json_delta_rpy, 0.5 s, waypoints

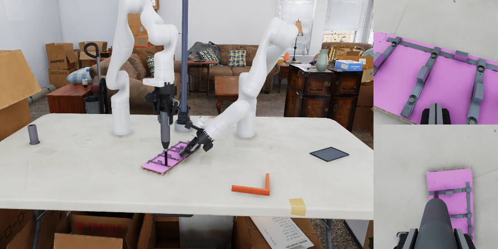R 473 -43 221, -1 0 -100, -55 -84 0, 38. L 388 24 40, -10 -74 -67, -99 14 -1, 0. Camera 1581 91 585, -94 -4 -33, -5 100 0

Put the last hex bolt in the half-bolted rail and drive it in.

{"right": {"position": {"x": -0.1, "y": 0.2, "z": -4.9}, "rotation": {"roll": 0.0, "pitch": -0.1, "yaw": 0.0}, "grip": 0.33}, "left": {"position": {"x": 0.0, "y": 0.9, "z": -4.8}, "rotation": {"roll": 0.5, "pitch": 0.1, "yaw": 0.1}}}
